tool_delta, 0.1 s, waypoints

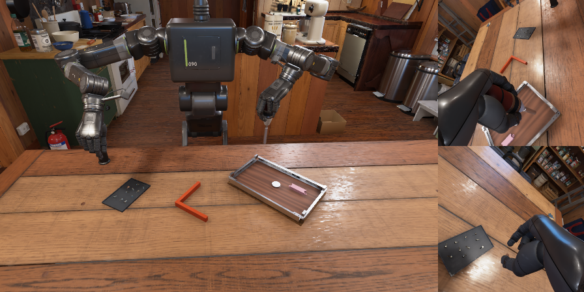R -391 484 709, 0 100 -1, 4 -1 -100, 10, tips 15 29 124, 15 65 125, 6 43 74, -10 40 66, -21 39 60. L 179 413 844, 0 100 2, 85 -1 53, 26, tips 14 -25 124, 23 -66 125, 5 -67 125, -10 -43 56, -22 -42 51. Base. Camera 658, 0 54 84, 100 0 0

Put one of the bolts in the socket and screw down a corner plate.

R499500500500501499499t500500500i501499500m500500500r500500500l500500500 L501499499501499499485t502471489i498515495m500514494r500500500l500500500 B502516500
